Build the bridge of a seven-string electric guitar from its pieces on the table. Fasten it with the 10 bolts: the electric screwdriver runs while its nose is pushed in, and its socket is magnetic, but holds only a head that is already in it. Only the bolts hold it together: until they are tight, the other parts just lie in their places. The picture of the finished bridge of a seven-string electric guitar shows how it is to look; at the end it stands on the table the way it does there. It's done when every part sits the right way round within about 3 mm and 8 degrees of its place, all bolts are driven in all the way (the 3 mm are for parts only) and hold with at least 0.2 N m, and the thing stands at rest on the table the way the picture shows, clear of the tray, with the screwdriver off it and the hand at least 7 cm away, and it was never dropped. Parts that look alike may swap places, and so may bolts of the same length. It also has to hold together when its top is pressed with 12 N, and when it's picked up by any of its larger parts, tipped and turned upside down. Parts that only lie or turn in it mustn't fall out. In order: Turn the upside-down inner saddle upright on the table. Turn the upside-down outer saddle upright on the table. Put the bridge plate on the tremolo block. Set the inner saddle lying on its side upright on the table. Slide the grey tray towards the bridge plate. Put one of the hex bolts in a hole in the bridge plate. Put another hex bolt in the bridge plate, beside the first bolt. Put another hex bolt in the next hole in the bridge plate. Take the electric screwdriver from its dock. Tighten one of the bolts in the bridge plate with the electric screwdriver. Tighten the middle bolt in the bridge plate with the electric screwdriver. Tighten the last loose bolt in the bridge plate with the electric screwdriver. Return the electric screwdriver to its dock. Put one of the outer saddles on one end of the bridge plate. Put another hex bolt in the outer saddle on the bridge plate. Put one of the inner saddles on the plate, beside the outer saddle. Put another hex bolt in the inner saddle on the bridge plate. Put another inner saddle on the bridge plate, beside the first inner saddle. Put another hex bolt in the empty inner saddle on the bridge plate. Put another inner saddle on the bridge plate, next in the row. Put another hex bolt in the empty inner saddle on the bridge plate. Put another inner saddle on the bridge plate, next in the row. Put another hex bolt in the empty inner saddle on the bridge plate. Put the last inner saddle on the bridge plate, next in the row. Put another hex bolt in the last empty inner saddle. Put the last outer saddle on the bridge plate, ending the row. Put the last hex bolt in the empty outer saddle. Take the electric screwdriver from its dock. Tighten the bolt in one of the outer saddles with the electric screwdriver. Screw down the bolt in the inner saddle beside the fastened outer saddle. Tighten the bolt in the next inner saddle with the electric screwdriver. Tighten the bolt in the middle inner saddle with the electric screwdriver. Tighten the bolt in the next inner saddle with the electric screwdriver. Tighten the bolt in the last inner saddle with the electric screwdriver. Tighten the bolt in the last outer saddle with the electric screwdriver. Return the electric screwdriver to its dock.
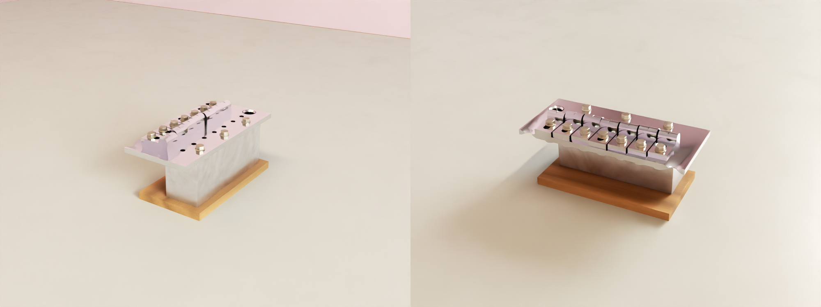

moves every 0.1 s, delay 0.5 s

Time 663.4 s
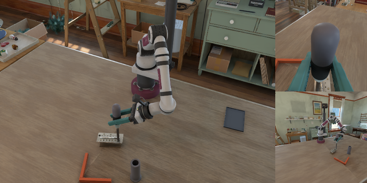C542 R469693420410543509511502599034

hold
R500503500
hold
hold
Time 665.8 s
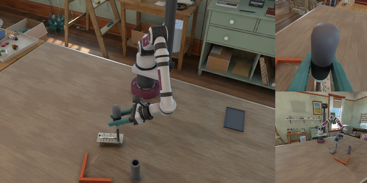C542 R470694420410543509511501599034

hold
hold
R499501500
R499500501499500499500
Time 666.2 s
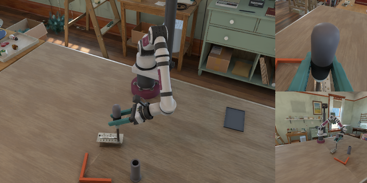C542 R470693420410543509511501599034

R500498501
R500496500
R500495499
hold
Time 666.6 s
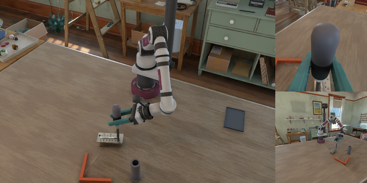C542 R470693420410543509511501599034

hold
hold
hold
hold
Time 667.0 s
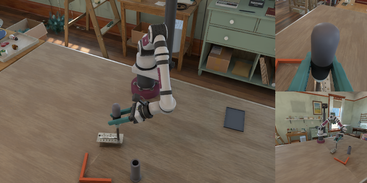C542 R469692420410544509511502599034

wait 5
R500500501
R501501501
R501502501
hold
R500501500
R499501499
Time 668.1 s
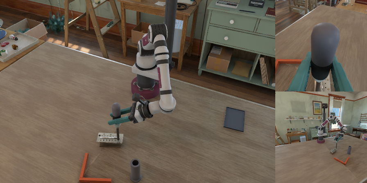C542 R469692420410544509511502599034

R498500500
R498500501
hold
R500501500
